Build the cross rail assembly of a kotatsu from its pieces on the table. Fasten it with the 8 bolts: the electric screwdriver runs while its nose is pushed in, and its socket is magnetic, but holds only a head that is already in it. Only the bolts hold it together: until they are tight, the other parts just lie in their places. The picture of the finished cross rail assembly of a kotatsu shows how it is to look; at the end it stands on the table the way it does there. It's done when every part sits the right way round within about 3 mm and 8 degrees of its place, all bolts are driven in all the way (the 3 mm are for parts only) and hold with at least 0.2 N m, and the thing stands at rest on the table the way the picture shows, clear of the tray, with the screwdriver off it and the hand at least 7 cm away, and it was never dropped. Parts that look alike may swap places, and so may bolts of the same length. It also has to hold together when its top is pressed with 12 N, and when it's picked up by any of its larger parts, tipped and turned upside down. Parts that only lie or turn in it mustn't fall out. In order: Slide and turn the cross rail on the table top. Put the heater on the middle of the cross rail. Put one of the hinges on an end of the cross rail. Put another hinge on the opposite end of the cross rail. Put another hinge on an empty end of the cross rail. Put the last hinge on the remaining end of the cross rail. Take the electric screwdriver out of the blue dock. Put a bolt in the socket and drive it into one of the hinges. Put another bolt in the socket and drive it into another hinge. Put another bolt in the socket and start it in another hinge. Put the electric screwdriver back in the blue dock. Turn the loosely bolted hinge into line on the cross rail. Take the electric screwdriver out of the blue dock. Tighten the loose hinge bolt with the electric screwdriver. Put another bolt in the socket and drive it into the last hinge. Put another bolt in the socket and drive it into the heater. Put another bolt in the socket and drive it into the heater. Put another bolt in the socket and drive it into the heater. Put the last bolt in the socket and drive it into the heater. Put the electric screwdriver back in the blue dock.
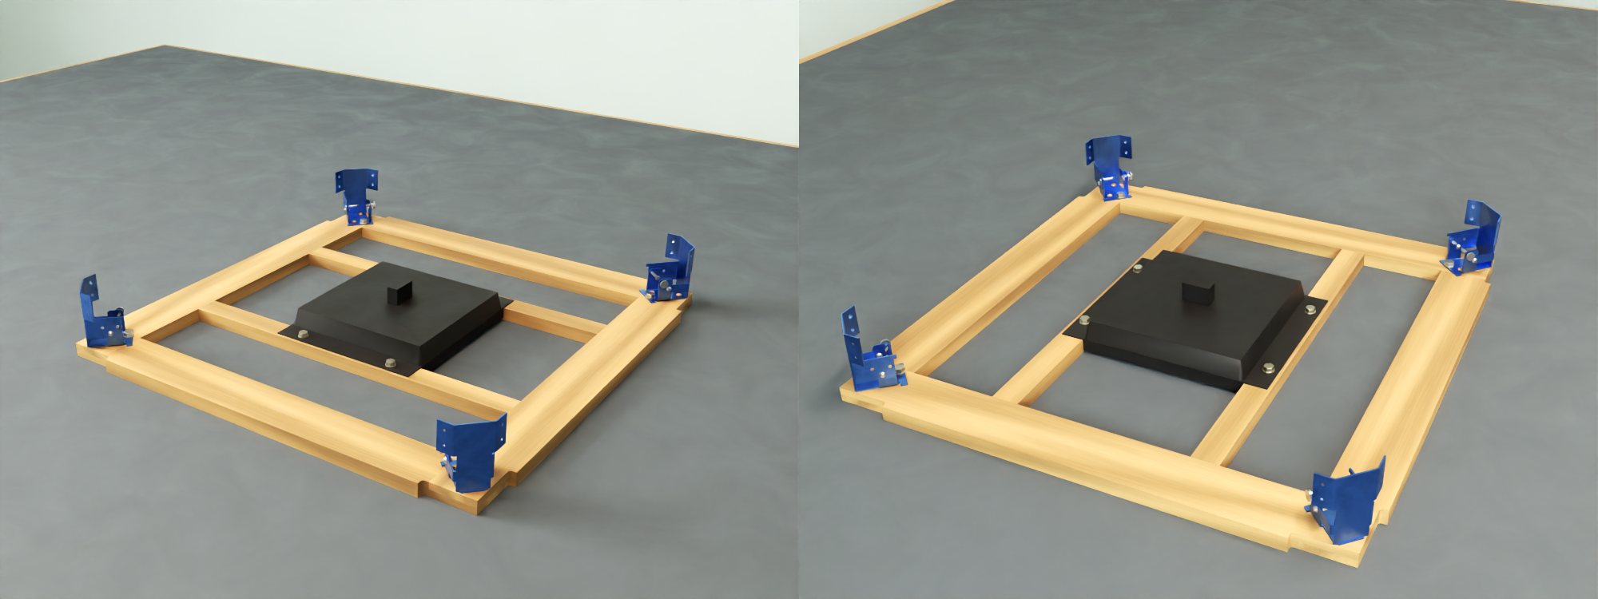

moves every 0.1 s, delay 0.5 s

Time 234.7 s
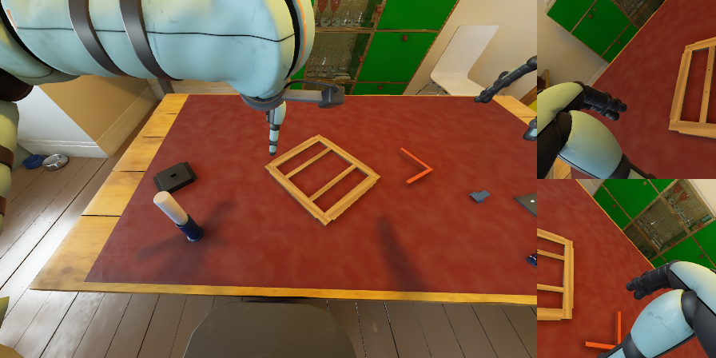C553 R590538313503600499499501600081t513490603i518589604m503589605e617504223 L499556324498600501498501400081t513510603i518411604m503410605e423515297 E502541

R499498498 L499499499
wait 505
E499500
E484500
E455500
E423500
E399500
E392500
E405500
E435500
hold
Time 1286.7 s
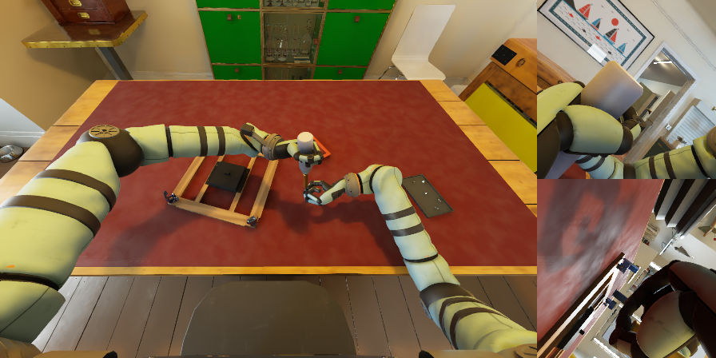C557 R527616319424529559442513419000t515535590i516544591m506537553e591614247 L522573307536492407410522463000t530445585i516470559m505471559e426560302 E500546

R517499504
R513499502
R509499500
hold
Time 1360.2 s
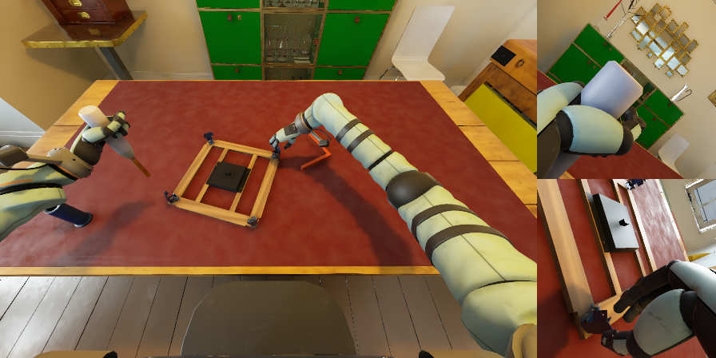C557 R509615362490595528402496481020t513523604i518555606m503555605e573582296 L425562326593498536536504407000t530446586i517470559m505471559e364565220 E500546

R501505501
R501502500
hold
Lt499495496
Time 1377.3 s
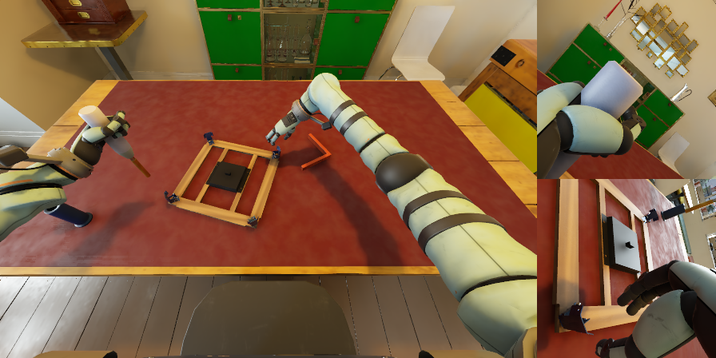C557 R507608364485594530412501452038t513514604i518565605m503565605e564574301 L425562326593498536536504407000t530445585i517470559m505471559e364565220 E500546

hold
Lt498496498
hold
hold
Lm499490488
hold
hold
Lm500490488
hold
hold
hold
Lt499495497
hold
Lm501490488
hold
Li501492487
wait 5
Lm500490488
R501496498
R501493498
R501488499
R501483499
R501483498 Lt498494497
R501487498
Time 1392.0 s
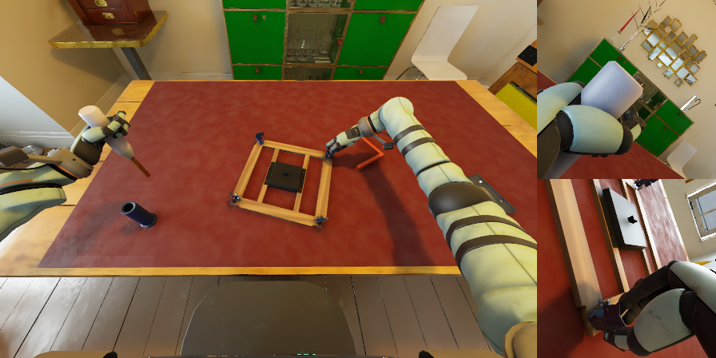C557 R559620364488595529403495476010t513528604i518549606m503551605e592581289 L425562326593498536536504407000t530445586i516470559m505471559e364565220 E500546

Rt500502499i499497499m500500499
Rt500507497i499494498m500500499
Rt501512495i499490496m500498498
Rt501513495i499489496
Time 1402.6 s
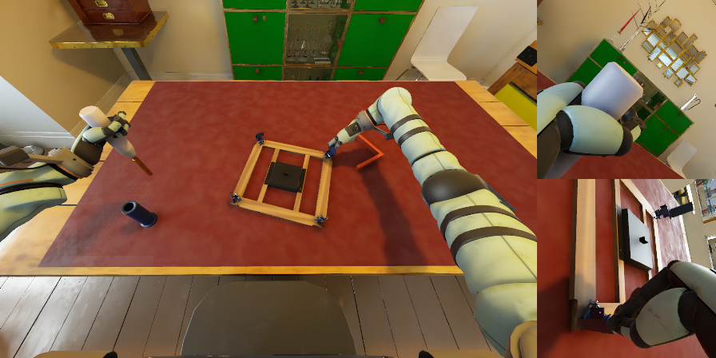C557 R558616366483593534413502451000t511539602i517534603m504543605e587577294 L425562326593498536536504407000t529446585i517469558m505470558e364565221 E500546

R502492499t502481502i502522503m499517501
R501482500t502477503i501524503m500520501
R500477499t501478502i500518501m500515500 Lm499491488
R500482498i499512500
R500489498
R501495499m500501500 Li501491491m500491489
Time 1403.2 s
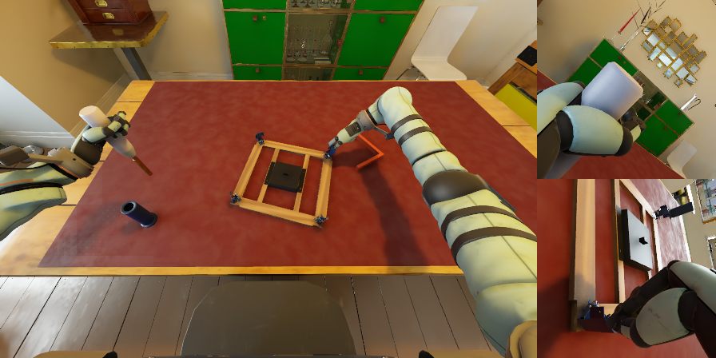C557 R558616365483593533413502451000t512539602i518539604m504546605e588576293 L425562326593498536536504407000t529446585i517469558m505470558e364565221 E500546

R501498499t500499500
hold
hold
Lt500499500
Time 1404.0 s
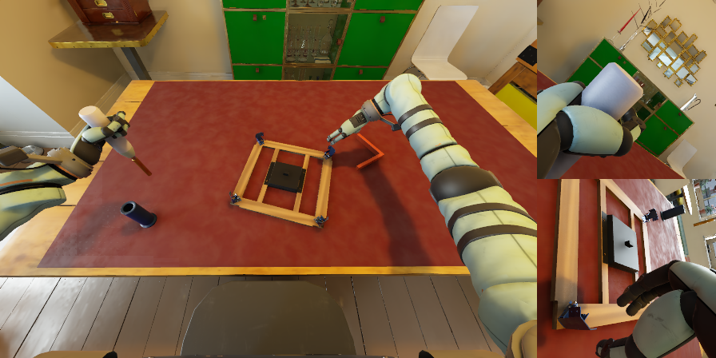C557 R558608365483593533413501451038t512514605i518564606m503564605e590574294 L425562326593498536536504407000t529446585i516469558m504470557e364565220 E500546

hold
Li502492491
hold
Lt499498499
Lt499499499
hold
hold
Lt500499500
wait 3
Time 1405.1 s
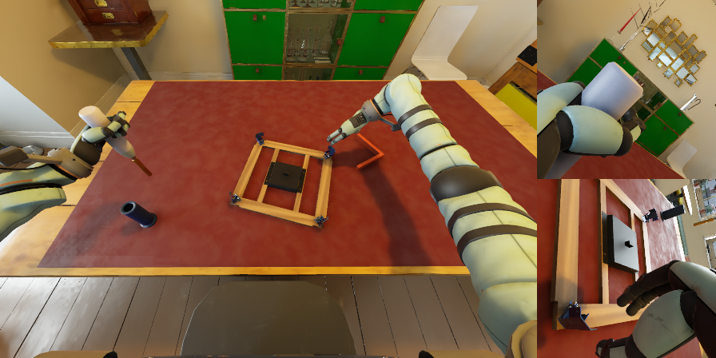C557 R558608365483593533413501451038t512514605i518564606m503564605e590574294 L425562326593498536536504407000t530446586i517469558m505470557e364565220 E500546

hold
hold
Lm500490490
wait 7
Lm499491489
hold
hold
hold
Li501492490
hold
Lm501491489
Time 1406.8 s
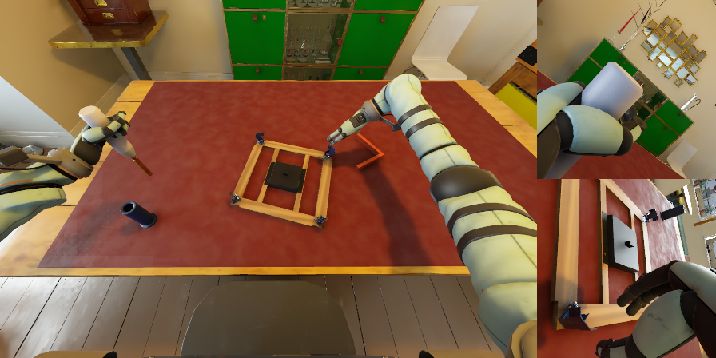C557 R558608365483593533413501451038t512514605i518564606m503564605e590574294 L425562326593498536536504407000t530446586i517469558m504470558e364565220 E500546

Lt499499499
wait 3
Lt499498499m500491488
hold
Lt498498499
hold
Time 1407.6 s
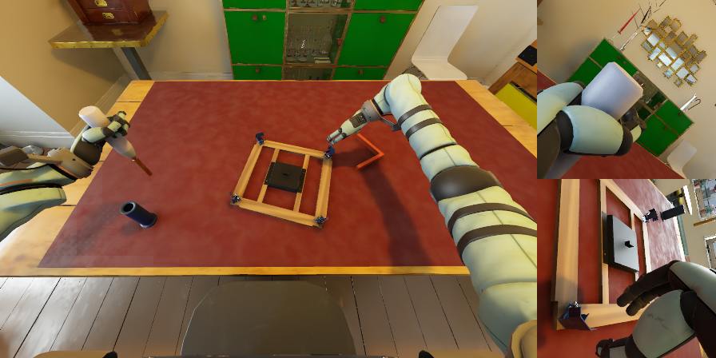C557 R558608365483593533413501451038t512514605i518564606m503564605e590574294 L425562326593498536536504407000t530446586i516469558m505470558e364565220 E500546

hold
Lt499499499
Lt500499499m500491489
hold
hold
hold
Li502492491
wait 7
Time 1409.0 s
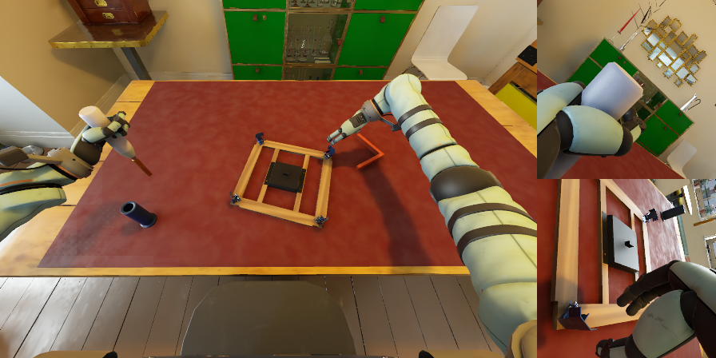C557 R558608365483593533413501451038t512514605i518564606m503564605e590574294 L425562326593498536536504407000t530446586i517469558m505470558e364565220 E500546

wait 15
Lm500490490
hold
hold
hold
hold
Li501492490
hold
hold
hold
Lt499499500m501491489
R501496499
R501493499
R500488498
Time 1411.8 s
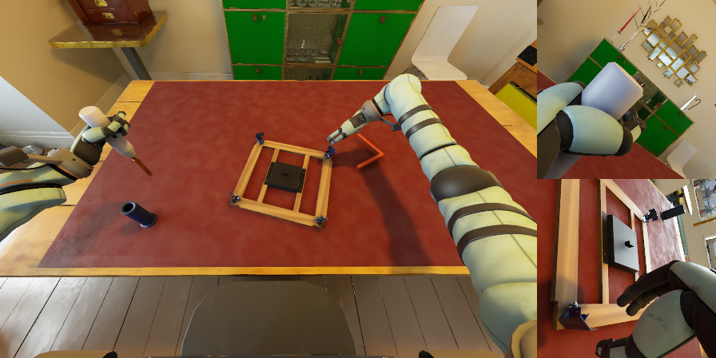C557 R558608365483593533413501451038t512514605i518564606m503564605e590574294 L425562326593498536536504407000t529446586i517469558m504470558e364565220 E500546

R500483497
R500484498 Lm500491489
R501488499
R500492499
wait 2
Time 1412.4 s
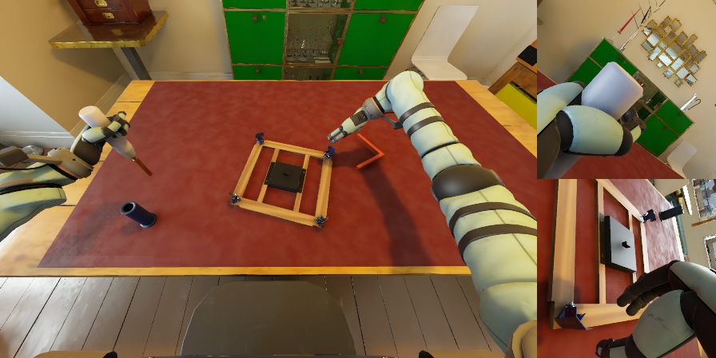C557 R558604365483593533413501451038t512514605i518564606m503564605e591572294 L425562326593498536536504407000t529446586i517469558m505470558e364565220 E500546

Lm499491488
hold
hold
B500495500
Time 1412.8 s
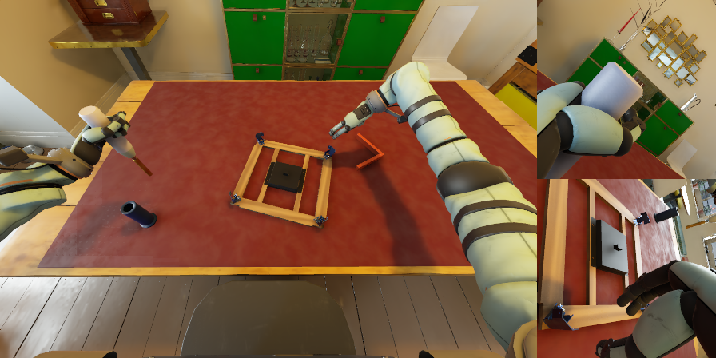C557 R558600365483593533413501451038t512514605i518564606m503564605e591571294 L425562326593498536536504407000t529446586i517469558m505470558e364565220 E500546

B500482500
Lt499499499 B501467500
B501455500
Lt499498498m501491489 B501448500
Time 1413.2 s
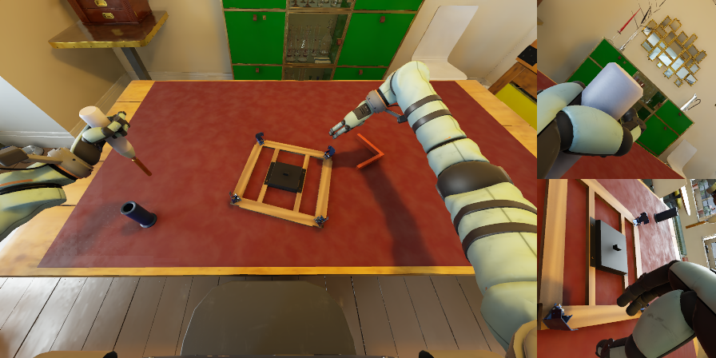C557 R558600365483593533413501451038t512514605i518564606m503564605e591571294 L425562326593498536536504407000t529446586i516469558m504470557e364565220 E500546

B501446500
B500450500
B500459500
B500472499
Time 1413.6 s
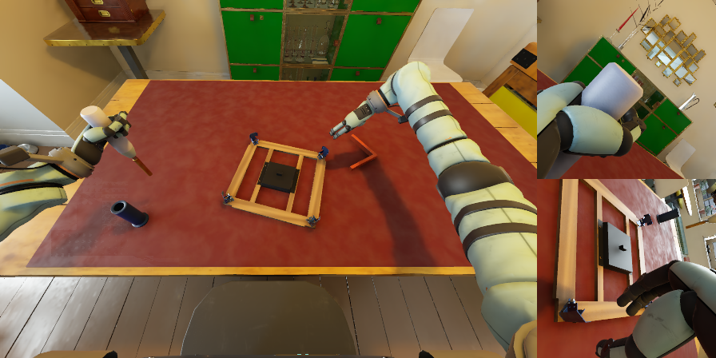C557 R559600365483593533413502451038t512514605i518564606m503564605e593571294 L426562326593498536536504407000t529446586i516469558m504470557e366565221 E500546

B500487499
Lt499498499
hold
Lt499499500i502492491
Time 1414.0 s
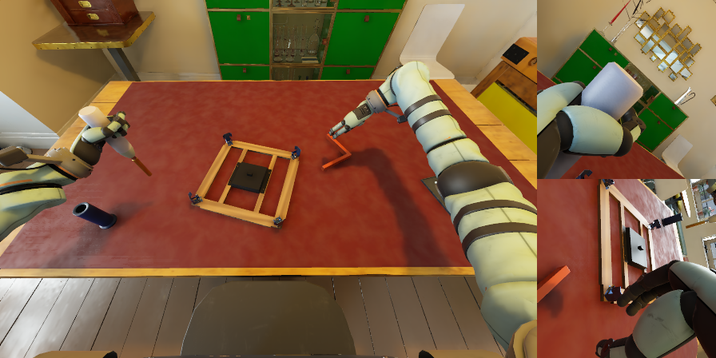C557 R557601365482593533413501451038t512514605i518564606m503564605e589571294 L424561326593499536536504407000t529446585i516469558m505470557e362565220 E500546

hold
R504499498
Lt500499500
hold
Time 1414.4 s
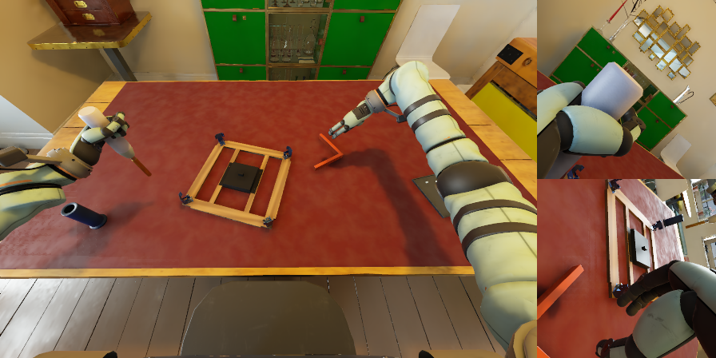C557 R557600365483593533413502451038t512514605i518564606m503564605e591571294 L424562326593498536536504407000t529445585i516469558m505470557e364565220 E500546

hold
Lt499499499
hold
hold
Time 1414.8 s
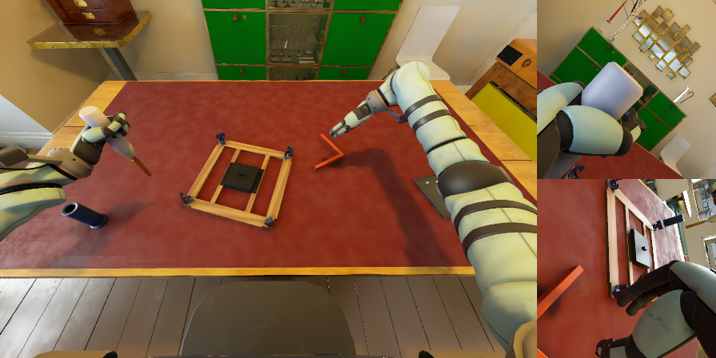C557 R558600365483593533413501451038t512514605i518564606m503564605e591571294 L424561326593498536536504407000t529446586i517469558m505470558e364565220 E500546

hold
hold
Lm499490490
hold
hold
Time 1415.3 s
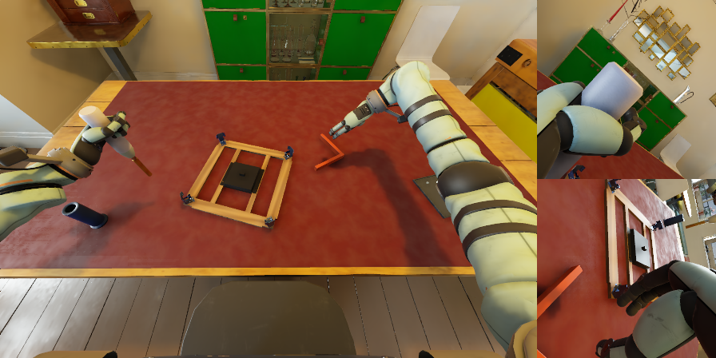C557 R558600365483593533413501451038t512514605i518564606m503564605e591571294 L425562326593498536536504407000t530446586i517469558m505470557e364565220 E500546

hold
hold
Li501492490
Lm501491489
hold
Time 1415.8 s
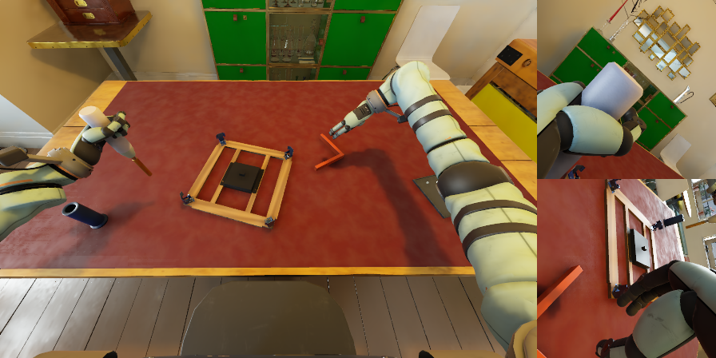C557 R558600365483593533413501451038t512514605i518564606m503564605e591571294 L425562326593498536536504407000t530446586i517469558m504470558e364565220 E500546

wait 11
R501496498t500506500i500493500m500495500 Lm500491488
R501491498
R495488498i500493500m500495500
R485488497t500505500m500495500
R472492496500499500500t500502499i500497499m500499499
R459500495t501506498i500495498m500498499
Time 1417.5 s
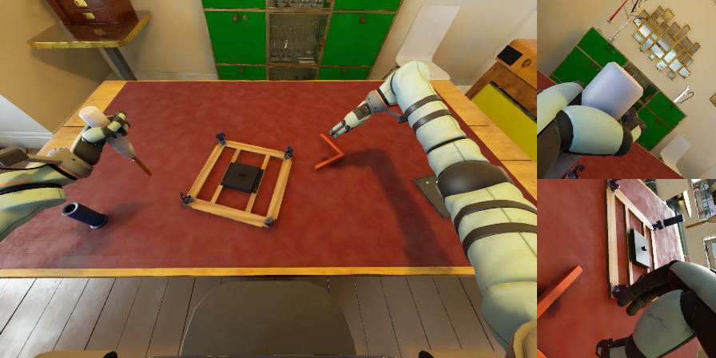C557 R558600365483593533413501451038t512514605i518564606m503564605e591571294 L425562326593498536536504407000t529446586i517469558m505470558e364565220 E500546

R452506494500499500500t501511498i500492498m500496499
R451507493500499500500t501512497i500492498
R455509492500499500500
R461515493500499500500t499494502i500506502m500501501
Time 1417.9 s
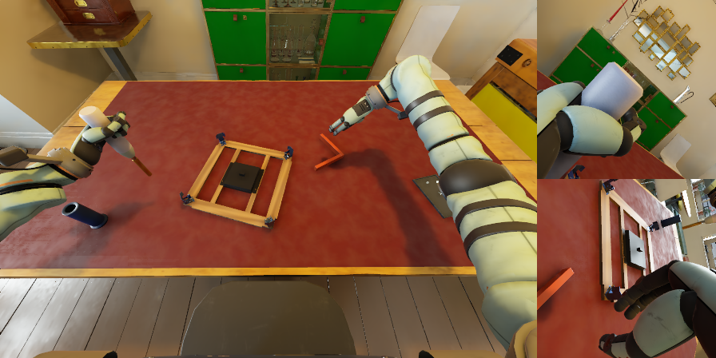C557 R553596364483593533413502451024t513520605i518556606m503558605e590570295 L425562326593498536536504407000t529446586i517469558m505470557e364565220 E500546

R471521495i500508502
R486526499
R497526502 Lm499491489
R499520503
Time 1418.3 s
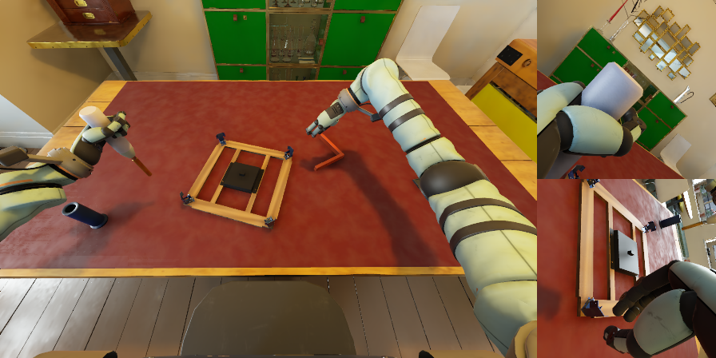C557 R532599362483593533414502450008t514531602i518548604m503554604e582575297 L425562326593498536536504407000t529446586i517469558m505470557e364565220 E500546

R500511502501499500500
hold
R501499499
Lm501491489
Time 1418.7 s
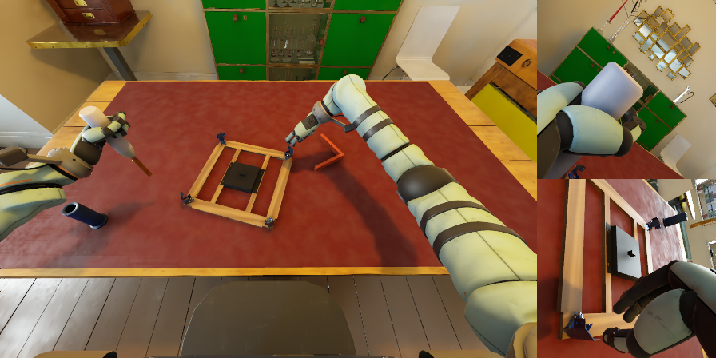C557 R521610361483593532414502449019t513524604i518555605m503555605e575580296 L425562326593498536536504407000t529446586i517469558m505470557e364565220 E500546

hold
Lt499498499
hold
hold
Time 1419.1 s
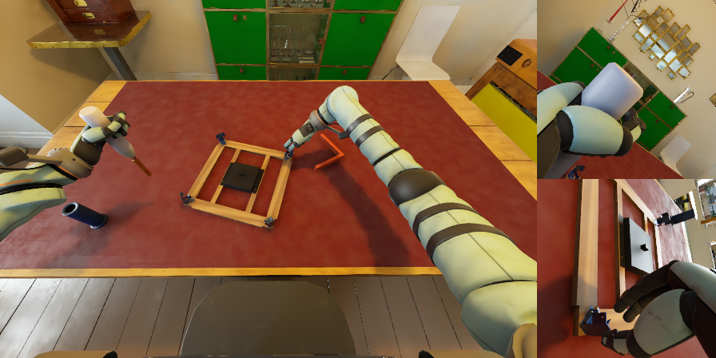C557 R521615362483593533415503448020t512523605i518556605m503556605e573580297 L425562326593498536536504407000t529446586i517469558m504470557e364565220 E500546

Lt499499500
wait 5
Li502492491
hold
hold
Lm500490490
hold
hold
hold
Lm500491489
hold
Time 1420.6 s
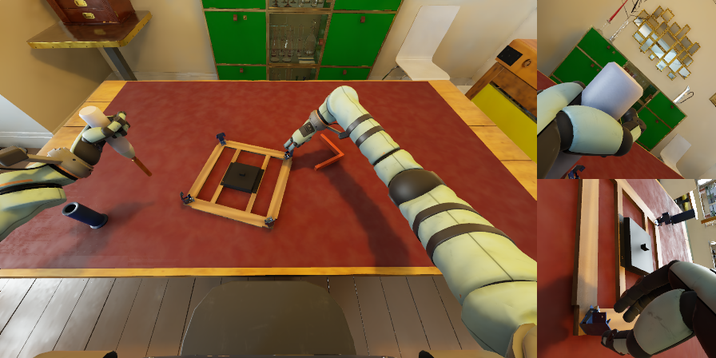C557 R521615362483593533414503448020t512523605i518556605m503556605e573580297 L425562326593498536536504407000t529446586i517469558m505470558e364565220 E500546

Li501492490
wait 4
R501499499
R500503500
R498506501
R498507502
R499507502
R500506501 Lm500491488
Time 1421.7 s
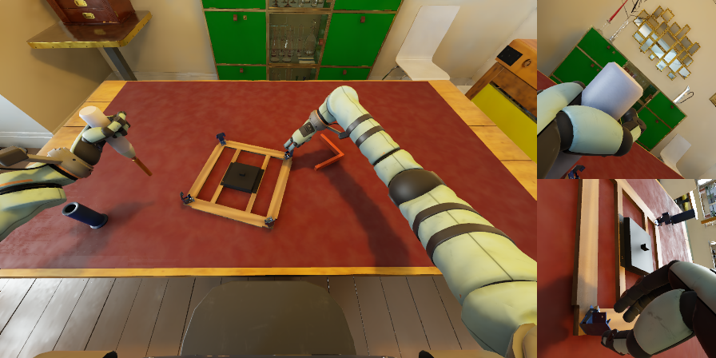C557 R521615362483593533414503448020t512523605i518556605m503556605e573581297 L425562326593498536536504407000t529446586i517469558m505470558e364565220 E500546

R500503501
R500500500
hold
hold
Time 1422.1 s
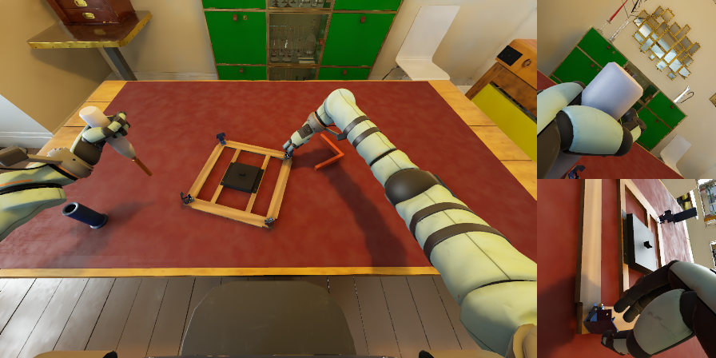C557 R520618363483593533415502448020t512523605i518556605m503556605e570581297 L425562326593498536536504407000t529446586i517469558m505470558e364565220 E500546

hold
hold
Rt500506500i500495500m500495500 Lm500491489
hold
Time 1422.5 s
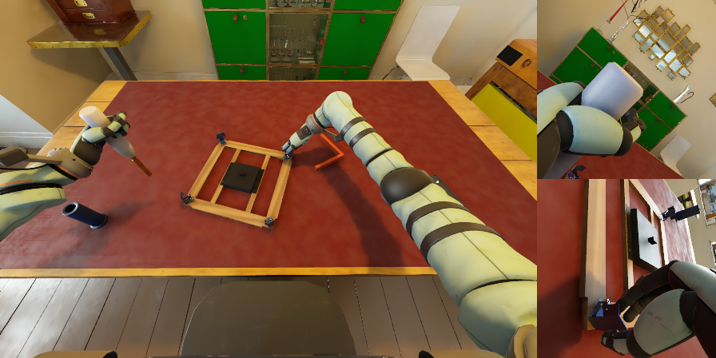C557 R520620364483593533415503448020t512523605i518556605m503556605e569581297 L425562326593498536536504407000t529446586i517469558m505470558e364565220 E500546

Rt500506500i500495500m500495500
Rt500506500i500494500m500495500
Rt500505500i500495500m500495500
Rt500505500i500494500m500495500
Rt500506500i500494500m500494500
Rt500502499i500497499m500499499
Rt501507498i499495498m500497499 L503498499t499497498i501494492m500493490
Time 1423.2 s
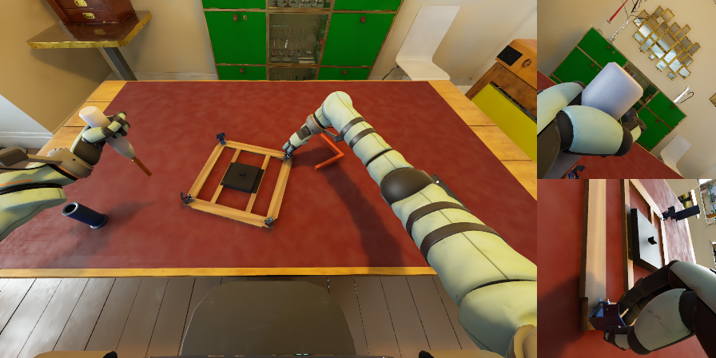C557 R520620364483593533414503448009t513529605i518551605m503551605e569581297 L425562326593498536536504407000t529446586i517469558m505470558e364565220 E500546

Rt501510496i499493497m500497498 Lt500497498i501493492
Rt501511496i500496498 Li501492490m500492490
Rt501512496i500496498m500497499 Lt499496497m500491490
Ri500497498 Lm501491490
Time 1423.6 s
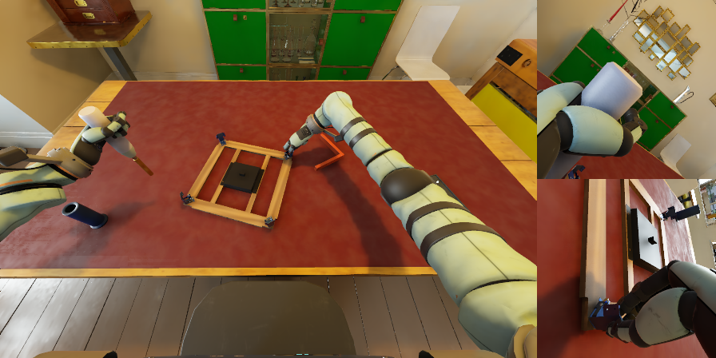C557 R520620364483593533414503448000t513534605i518545606m503545606e569581297 L424562326593499536536504407000t529447587i517468558m504469557e364564220 E500546

Rt502515495i499495498m500496499 Lt499496497
Rt502517494i499494497m501495498
hold
Rt502516494
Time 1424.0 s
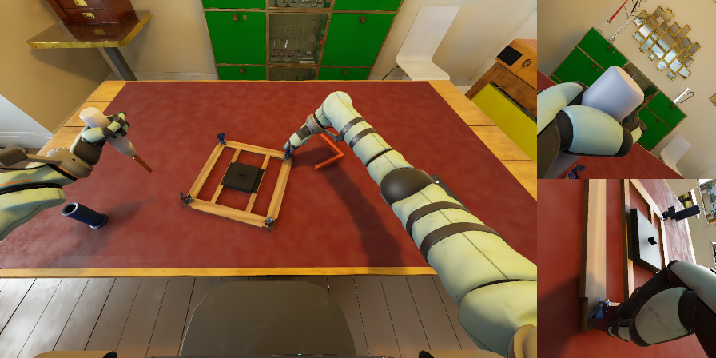C557 R520620364483593533414503448000t512534605i518542605m503544605e569581297 L425562326593498536536504407000t529447587i517469558m504469557e364565220 E500546

Ri500493497
hold
Lt500496497
Ri499494497
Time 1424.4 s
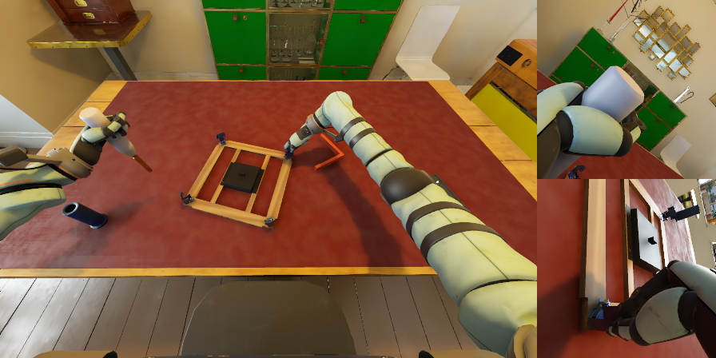C557 R520620364483593533414503448000t512534605i517542605m504543605e569581297 L425562326593498536536504407000t529446586i516469558m504469557e364565220 E500546

Ri499494497
Li502493489
Lt499496498
Ri500494497
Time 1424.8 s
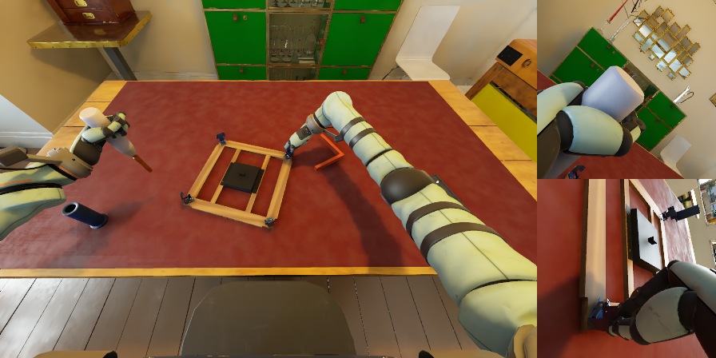C557 R520620364483593533414503448000t512534605i518542605m504543605e569581297 L425562326593498536536504407000t529446586i516469558m504469557e364565220 E500546

Ri500494497
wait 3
Lm501491490
hold
hold
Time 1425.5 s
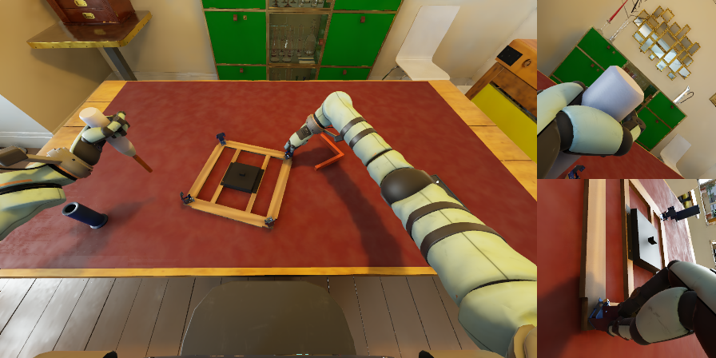C557 R520620364483593533414503448000t512534605i518542605m504543605e569581297 L425562326593498536536504407000t529445586i517469558m505469557e364565220 E500546

Lt499495497
Ri499495497
hold
hold
Rm500495497 Lt498496496
Li501493489
hold
Rt503516494
hold
Lt499496498
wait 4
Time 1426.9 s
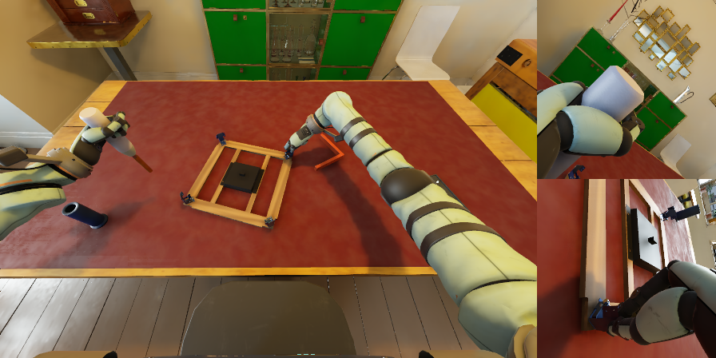C557 R520620364483593533414503448000t513534605i517542605m504543605e569581297 L425562326593498536536504407000t529445585i517469558m505469557e364565220 E500546

Lm500491490
hold
Lt499496498
hold
hold
Ri500495498
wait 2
R501496499
R501491499i499496498 Lm501491490
R501486498i499496498 Lt500495497
R501479498
R501477497501501500500t501516493i499494497 Lt499495496
R501482497502503499500t500510497i499494498m499498500 Lt499495496
